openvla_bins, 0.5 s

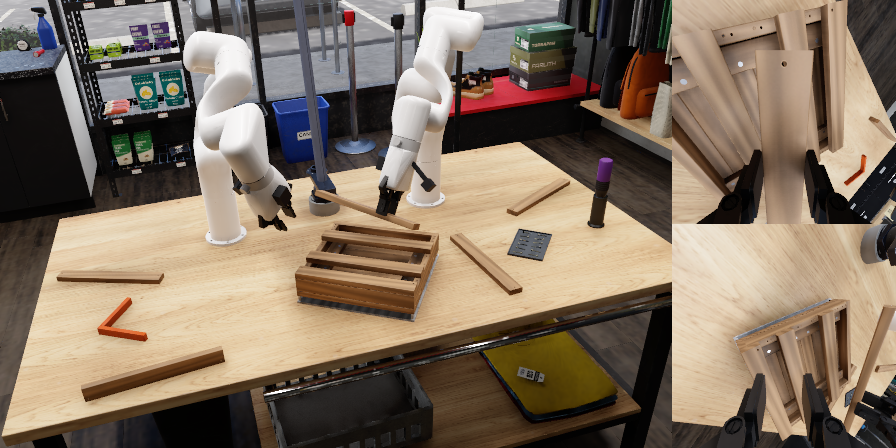R -127 -17 1484, 30 57 76, 48 -78 39, 33. L 133 -47 1583, -26 95 16, -52 0 -86, 37. Camera 946, -6 -87 -49

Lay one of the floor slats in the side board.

78 194 95 109 79 129 95 156 144 170 186 110 64 79
